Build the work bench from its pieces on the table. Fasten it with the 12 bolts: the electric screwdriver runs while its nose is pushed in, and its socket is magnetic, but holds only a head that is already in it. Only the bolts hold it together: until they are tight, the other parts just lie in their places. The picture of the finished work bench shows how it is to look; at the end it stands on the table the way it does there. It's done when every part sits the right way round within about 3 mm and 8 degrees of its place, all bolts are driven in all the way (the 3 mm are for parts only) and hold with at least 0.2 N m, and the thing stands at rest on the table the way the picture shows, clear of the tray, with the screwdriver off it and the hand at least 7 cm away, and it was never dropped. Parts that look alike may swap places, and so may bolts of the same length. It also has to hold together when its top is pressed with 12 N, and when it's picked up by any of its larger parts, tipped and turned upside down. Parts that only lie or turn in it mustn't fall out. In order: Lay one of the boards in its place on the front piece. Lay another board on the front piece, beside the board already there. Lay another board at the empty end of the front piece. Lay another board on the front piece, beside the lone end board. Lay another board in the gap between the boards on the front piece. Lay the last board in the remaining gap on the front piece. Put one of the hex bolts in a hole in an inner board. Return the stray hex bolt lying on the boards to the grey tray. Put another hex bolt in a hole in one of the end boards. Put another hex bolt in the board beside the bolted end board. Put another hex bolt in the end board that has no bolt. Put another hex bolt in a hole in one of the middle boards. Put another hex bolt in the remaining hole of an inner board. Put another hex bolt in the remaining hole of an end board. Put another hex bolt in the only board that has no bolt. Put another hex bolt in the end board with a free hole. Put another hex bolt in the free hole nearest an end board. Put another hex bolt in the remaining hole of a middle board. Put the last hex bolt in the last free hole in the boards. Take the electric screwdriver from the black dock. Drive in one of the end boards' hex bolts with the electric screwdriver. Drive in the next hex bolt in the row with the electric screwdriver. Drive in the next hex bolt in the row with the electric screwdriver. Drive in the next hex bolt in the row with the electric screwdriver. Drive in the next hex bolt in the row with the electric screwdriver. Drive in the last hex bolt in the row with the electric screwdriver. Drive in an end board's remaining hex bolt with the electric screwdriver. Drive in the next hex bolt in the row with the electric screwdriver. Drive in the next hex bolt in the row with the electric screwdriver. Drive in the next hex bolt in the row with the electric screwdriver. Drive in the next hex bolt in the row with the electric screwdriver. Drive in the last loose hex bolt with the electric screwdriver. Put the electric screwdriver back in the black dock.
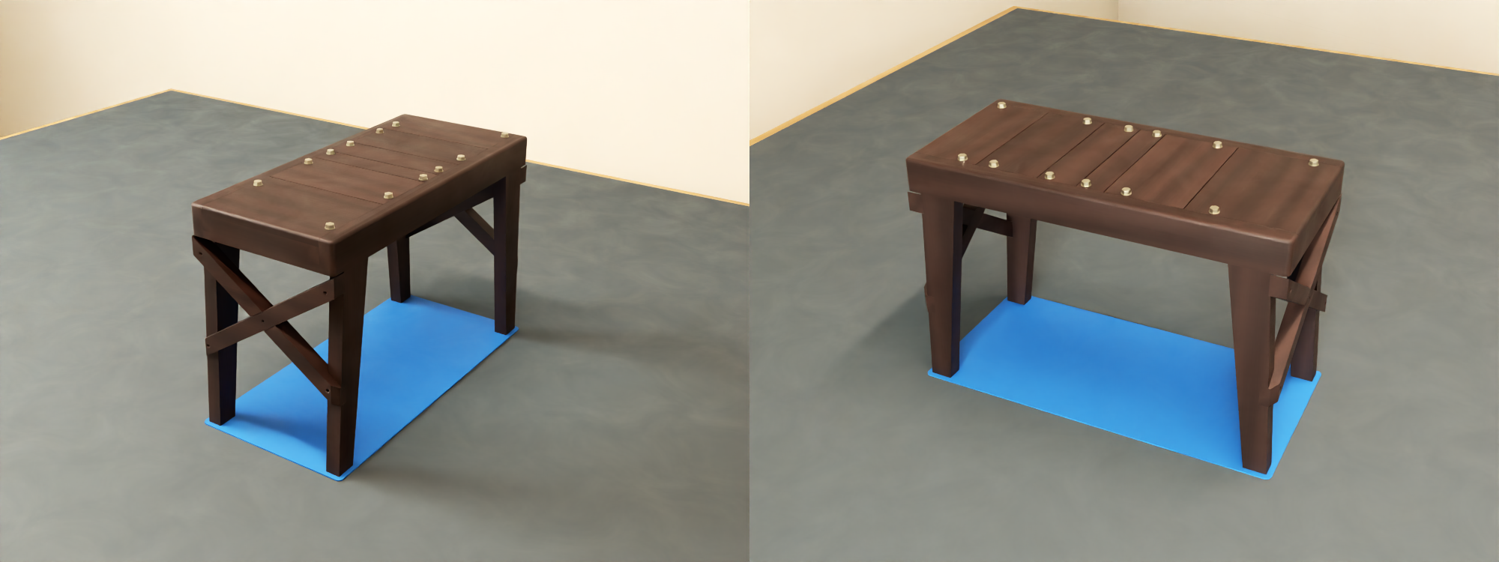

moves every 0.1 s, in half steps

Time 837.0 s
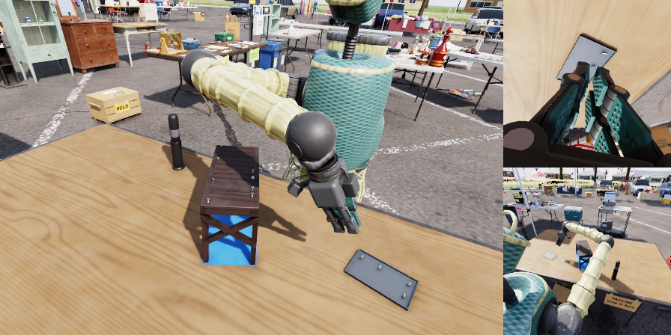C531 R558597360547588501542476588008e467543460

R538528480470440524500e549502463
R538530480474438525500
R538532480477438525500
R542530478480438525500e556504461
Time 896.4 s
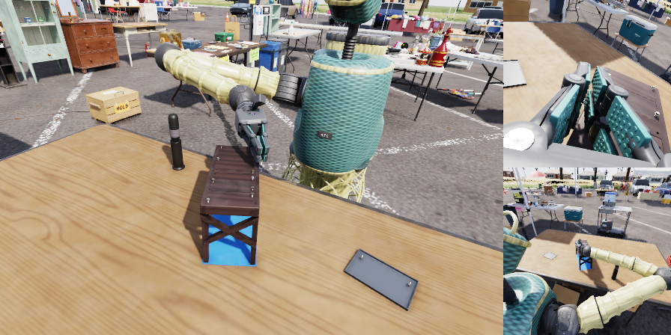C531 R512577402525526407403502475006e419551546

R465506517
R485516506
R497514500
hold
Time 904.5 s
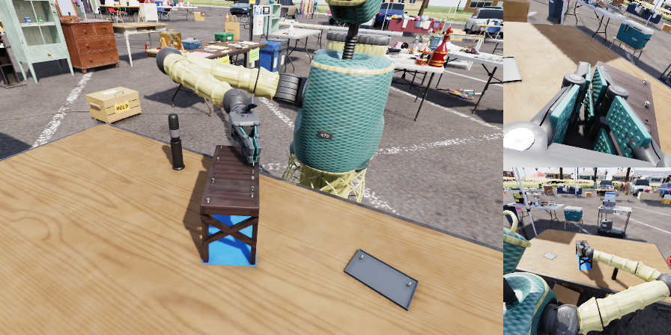C531 R507579404525523406403500474006e418556553

R500506500499500502500
R500506500
hold
R501504498
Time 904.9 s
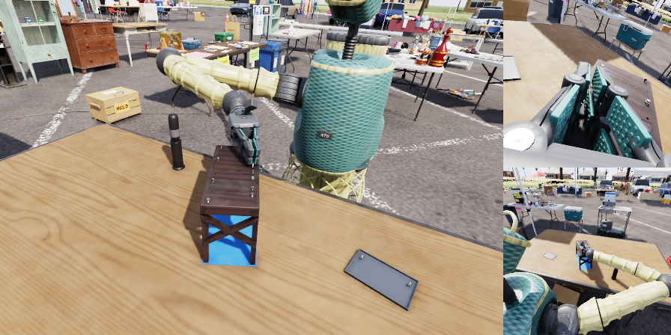C531 R507581404525522406403499474006e418557553

hold
hold
hold
hold
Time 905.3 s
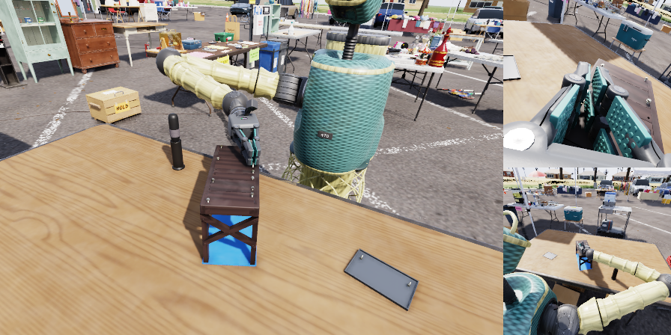C531 R507581404525522406403499474006e418557552

hold
hold
hold
hold
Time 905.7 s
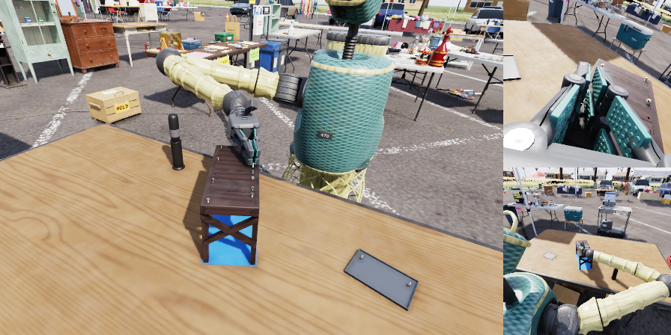C531 R507581404525522406403499474006e418557552

hold
hold
hold
hold
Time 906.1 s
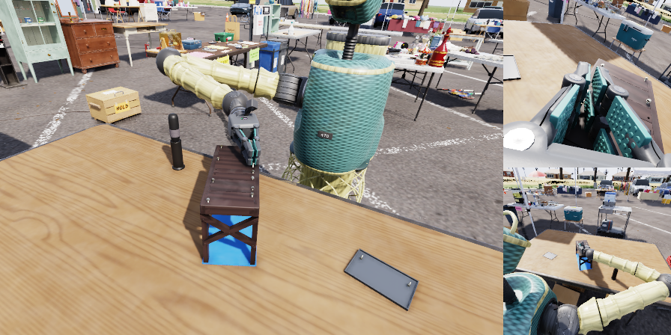C531 R507581404525522406403499474006e418557552

hold
hold
hold
hold
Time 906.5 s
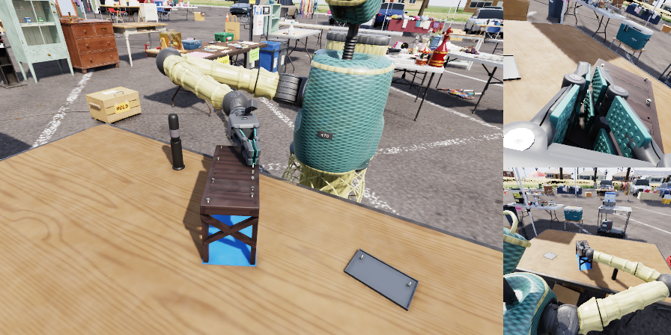C531 R507581404525522406403499474006e418557552

hold
hold
hold
hold
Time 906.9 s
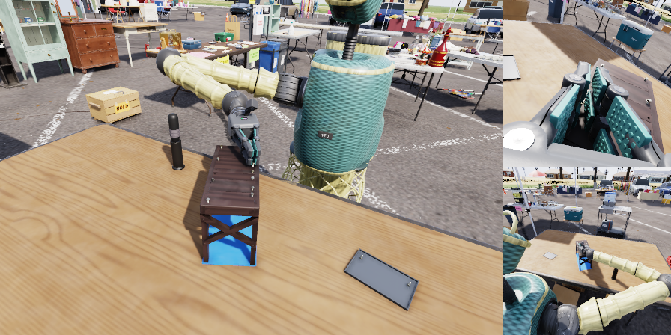C531 R507581404525522406403499474006e418557552

hold
hold
hold
hold
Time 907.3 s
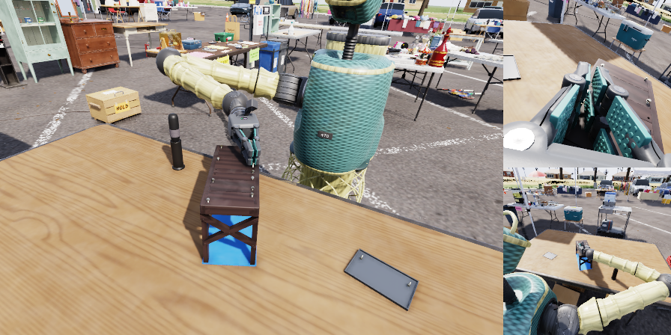C531 R507581404525522406403499474006e418557552

hold
hold
hold
hold
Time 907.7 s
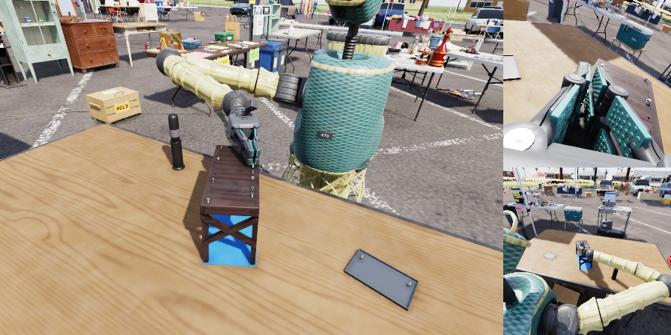C531 R507581404525522406403499474006e418557552

hold
hold
hold
hold
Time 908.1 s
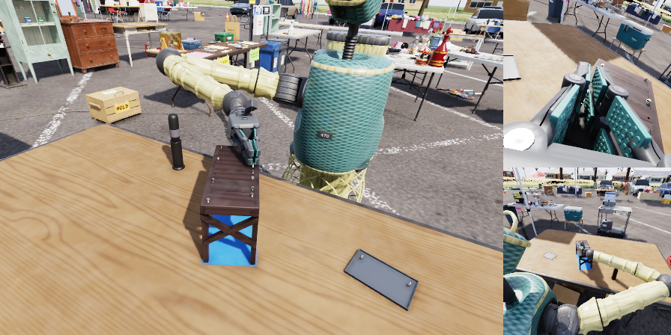C531 R507581404525522406403499474006e418557552

hold
R502498501
R502500501
hold
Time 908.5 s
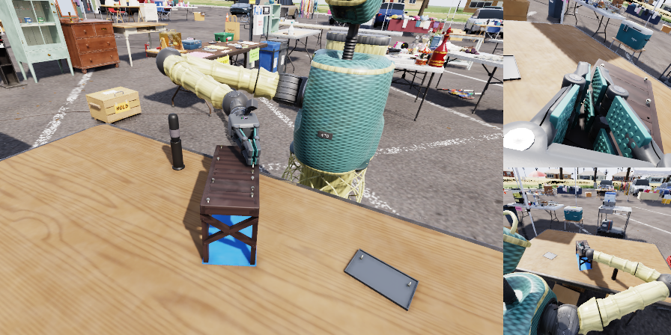C531 R507581405525522406403499474006e418557553

hold
R500502500
R502504501
R503504500
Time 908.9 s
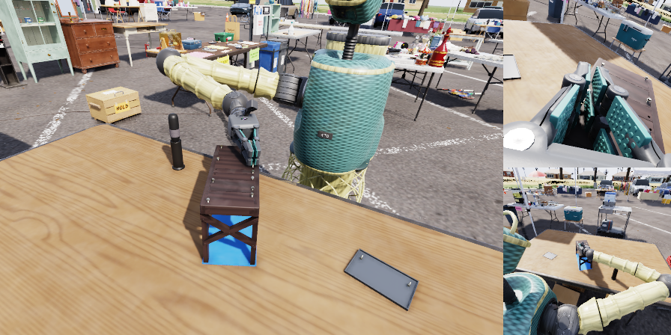C531 R507582405525522406403499474006e418558553

R501504498
R500504500
R500504500
R501504498502500501506
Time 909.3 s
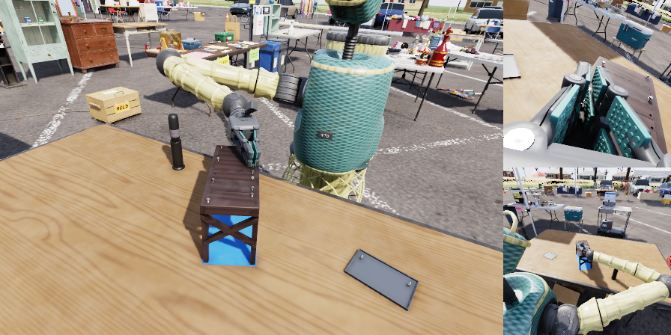C531 R507582405525522406403499474006e418558552

hold
R503500500500500500500
R502498501
hold
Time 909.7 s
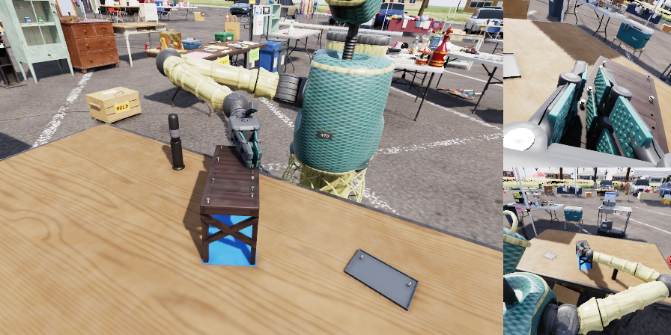C531 R507583405525523406403499474012e418558552

hold
hold
hold
hold
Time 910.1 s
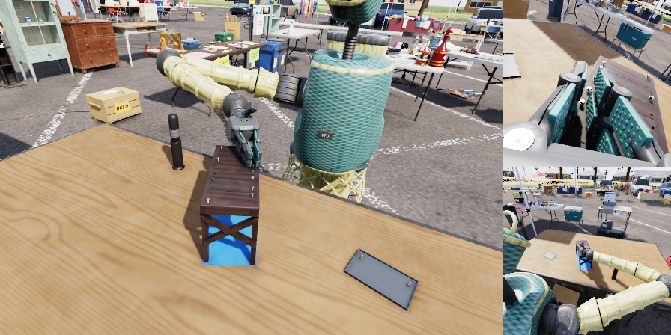C531 R507583405525523406403499474012e418558552

hold
hold
hold
hold
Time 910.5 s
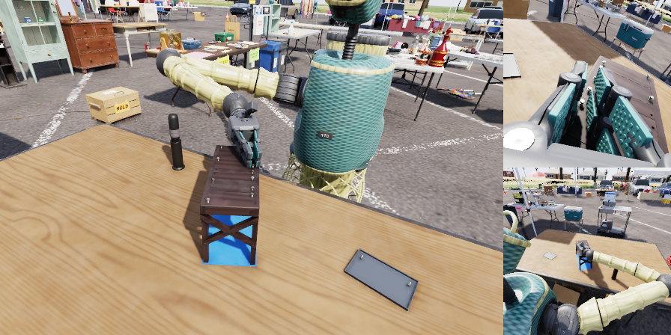C531 R507583405525523406403499474012e418558552

hold
hold
hold
hold
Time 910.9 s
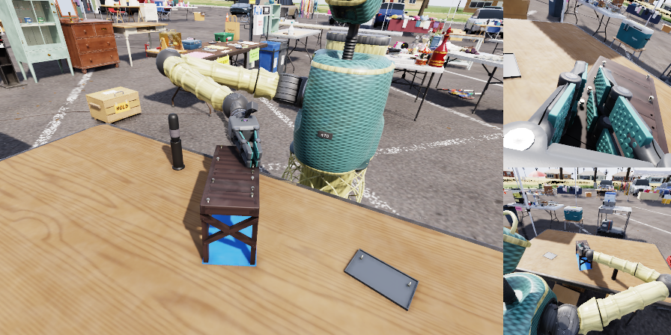C531 R507583405525523406403499474012e418558552

hold
hold
hold
hold
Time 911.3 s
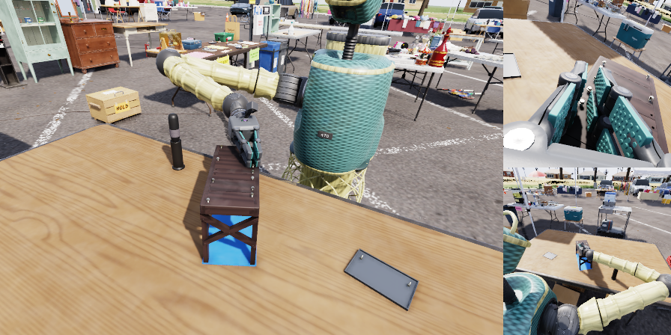C531 R507583405525523406403499474012e418558552

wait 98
R500496500
R501488498
R512482495
R529484487504500498500
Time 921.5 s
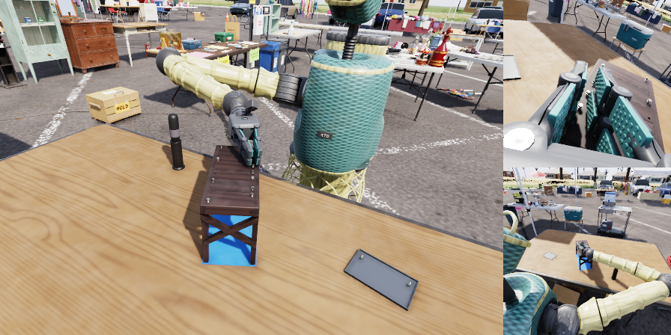C531 R508580404525523406403499474012e418556551

R549494476513502497497
R569508464521504494500
R583520457532508490500
R587530455541510488500e553410375
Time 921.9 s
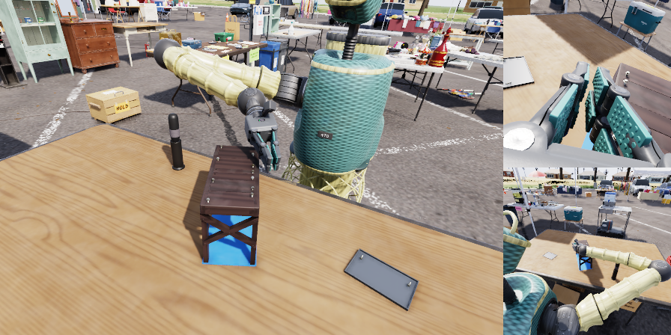C531 R521582397524535409403508478009e423544533

R585534454550514487500e564418371
R580542454556518486500e575422370
R578546456560522487500e586424371
R577548458560528490500
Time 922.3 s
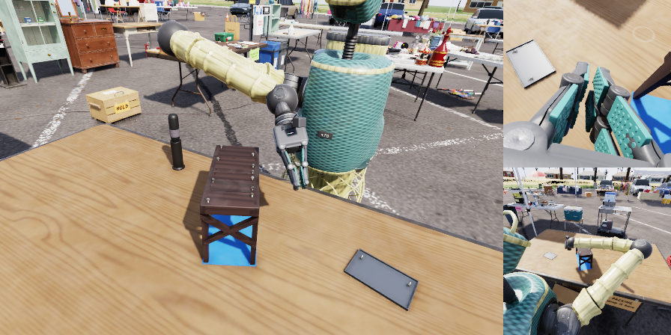C531 R538591387518566427403523497009e439527505

R576554459562530492500e603452370
R574558458560532493500
R573560459558534496500e609496369
R573556459554534501500
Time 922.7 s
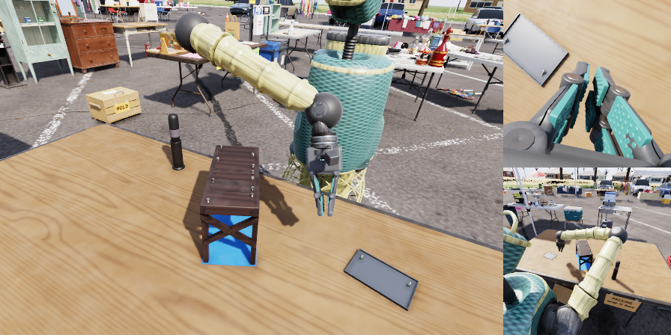C531 R554603378508591460407521531009e462521477

R572554461547532503500e610520386
R569550461537528505500
R565548463530522504500e595532415
R558542468522516505500
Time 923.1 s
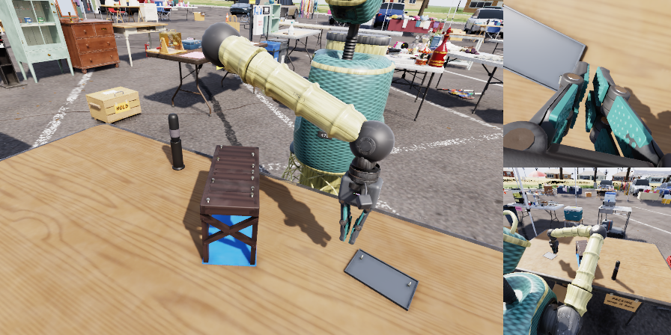C531 R569614370500599489416506554009e484526455

R545542475515510504500
R530540483507506504500e539530465
R516536490
R507526495
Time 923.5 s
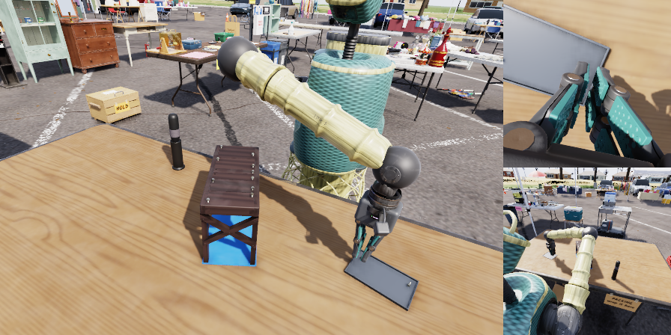C531 R577623366497600497419499558009e494532447

R503516500
R500506500500500500500
hold
hold
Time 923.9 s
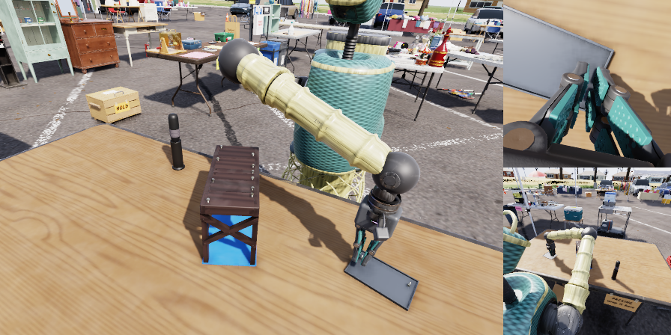C531 R577625365497600497419499558009e495533446

hold
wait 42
R500502500
R502510501
R502518501
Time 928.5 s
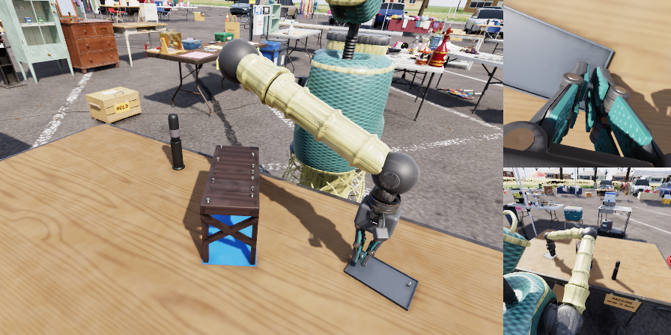C531 R577626365497600497419499558009e495533446

R500520500
R500518500
R503512500500496500500
R504506498500490500500
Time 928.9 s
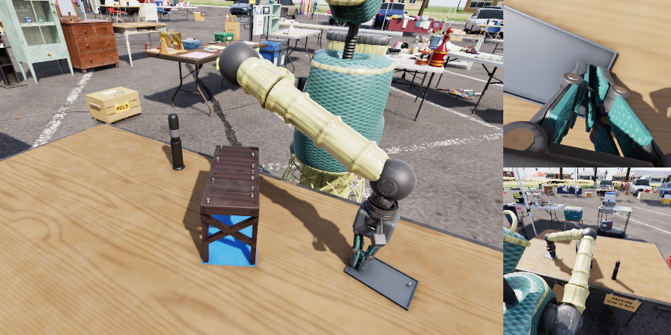C531 R577630365497600497418499557009e495535445

R507502498500482500500
R508502496500472500500e497518495
R512500495500462500500
R516500493500456500500
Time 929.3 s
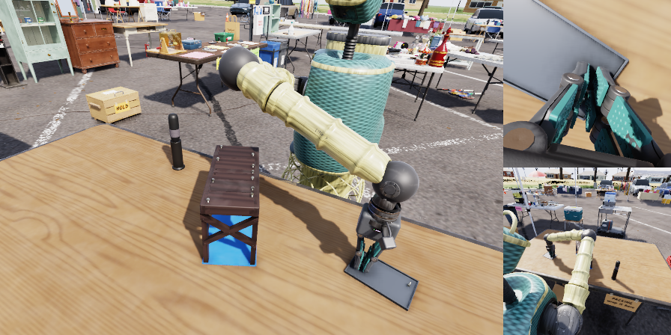C531 R579630365498600497408499540009e495538444

R518498494500454500500
R518500497500456500500e499520494
R514500499498462499500
R508500499500474500503
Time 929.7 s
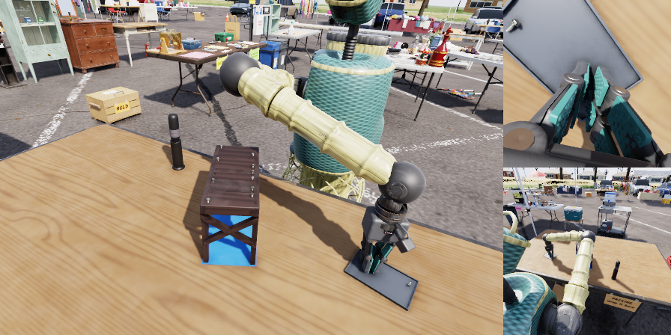C531 R582630364499600496400499508009e496541443

R502490501500488500500
R495486503500500500500
R481488507501514498500
R473494511501520498500
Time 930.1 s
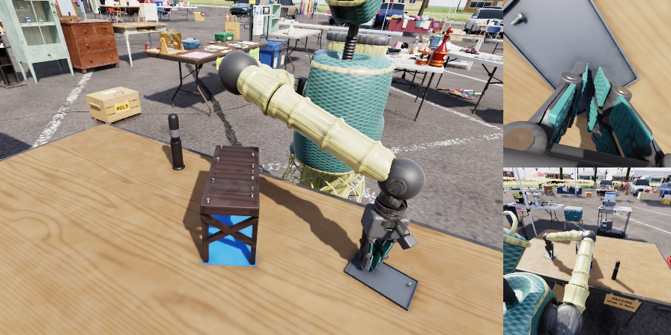C531 R581628364499600496400499507012e494540444

R475498508500518500500
R482498506502512501500
R492500504502506501500e493504502
R499500502500502500500
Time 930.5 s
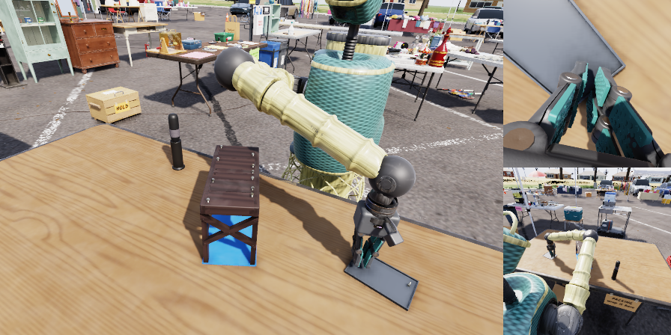C531 R577628366499600497401499517012e492538446

hold
hold
hold
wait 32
R500500500500504500500
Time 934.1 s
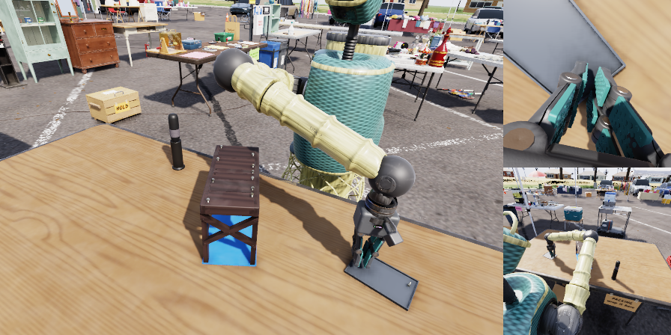C531 R577628366499600497401500517012e491539446

R501500498500508500500
R501500498500512500500
R503500500500518500500
R504500498500526500500
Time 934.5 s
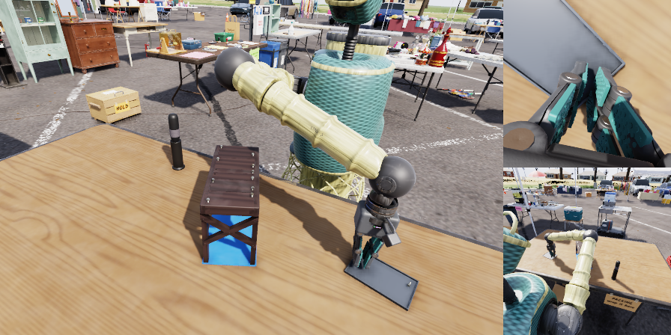C531 R577628366499600497403500524012e492538446

R506500499500530500500
R506502499500534500500e510494498
R504502498500536500500
R504502498500536500500
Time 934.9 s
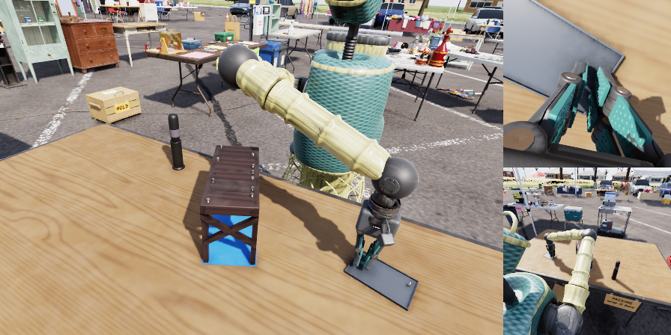C531 R578629365498600497413500549012e495536445

R504502498500536500500
R504502498500530500500e510496498
R504502498500524500500
R504506498500516500500
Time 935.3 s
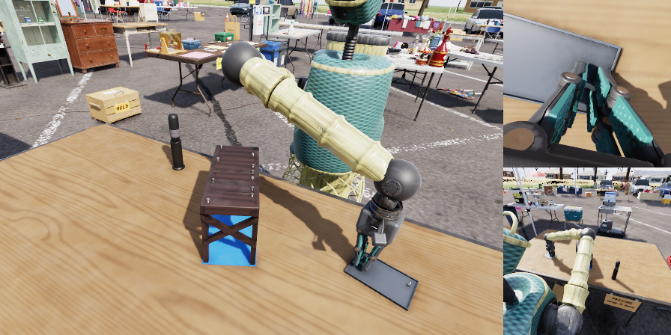C531 R579629365498600498425500566012e497534445

R503510500500508500500
R500514500500504500500
R498510499
R500504500
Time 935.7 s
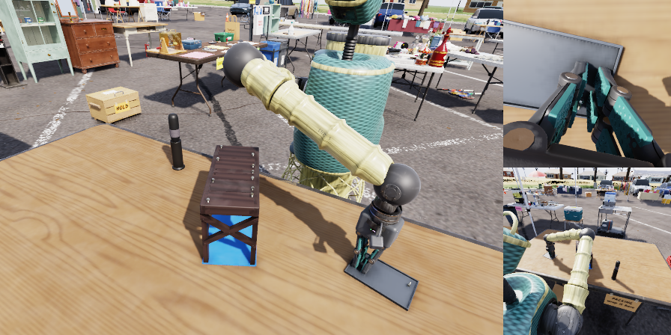C531 R579632365498600498429500571012e498535444

R500502500500500500494
R500502500500500500488
hold
hold
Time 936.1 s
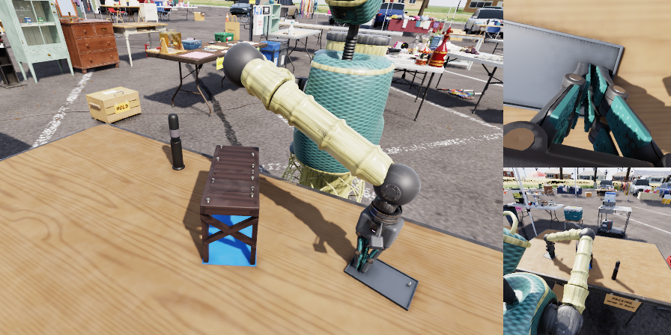C531 R579632365498600498429500571006e498535444

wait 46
R500500500
R500490500
R496480502
R484464507497498500500e479482516
R465452510493494499500
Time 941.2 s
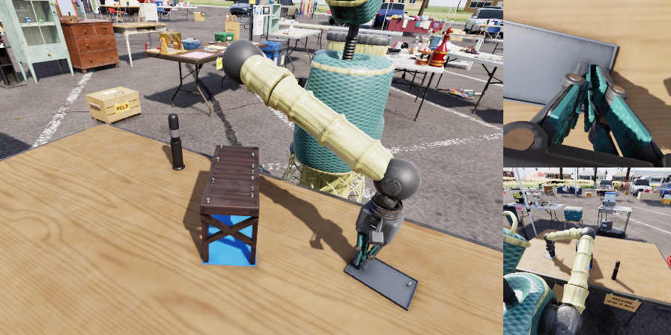C531 R579629365497600498429500571006e496532446

R445440516488490498500
R431432523481486497500e422458565
R424428525474482497500
R421428526470478498500e407460589
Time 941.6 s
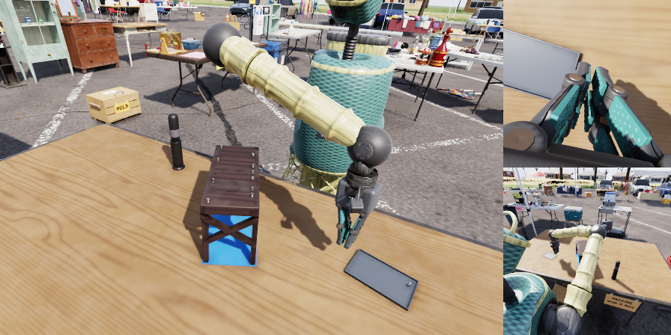C531 R566615369500599486423509564006e480523460

R421426526465474502500
R423424527461472504500e407470605
R426422527458472504500
R424420525455472507500e412488614
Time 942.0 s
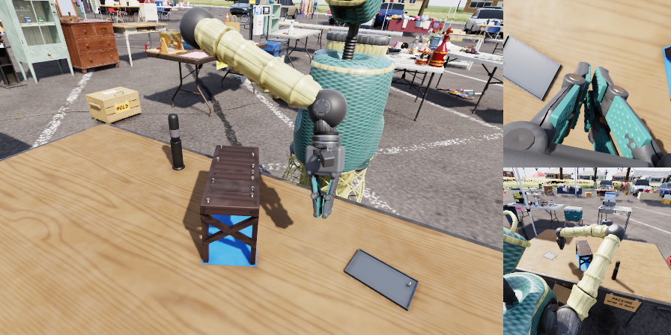C531 R547597375505589456411524540006e460516482

R424420525453472510500
R423422527453472513500e419510620
R420428527452474514500
R416436526450478516500e423538618
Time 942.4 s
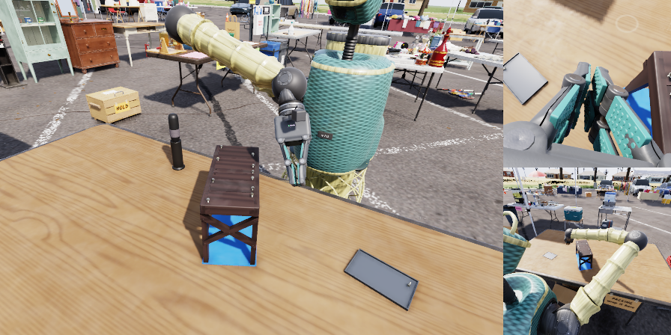C531 R530580381510569428404525511006e443518508

R409448528452480517500
R402464530456484518500e426574613
R398482529459486518500
R393498528462488515500
